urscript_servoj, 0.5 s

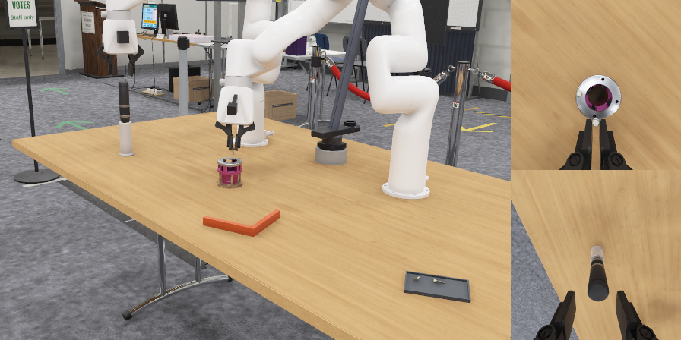R joints -5 -7 -10 117 -1 70 91, 486 -452 276, 0 1 -100, -96 28 0, 50. L joints -63 -25 116 124 7 46 -85, 369 -34 112, 23 19 -96, 70 -71 3, 8. Camera 1348 1200 510, -62 -73 -29, -76 65 2
servoj([-0.0911, -0.1227, -0.1824, 2.0358, -0.0204, 1.2224, 1.5833]) # right
rq_move(113) # right
servoj([-1.1013, -0.4338, 2.0269, 2.1627, 0.1199, 0.8060, -1.4869]) # left
rq_move(231) # left

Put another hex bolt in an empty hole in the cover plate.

servoj([-1.1081, -0.4455, 2.0309, 2.1628, 0.1247, 0.8055, -1.4841]) # left
rq_move(254) # left
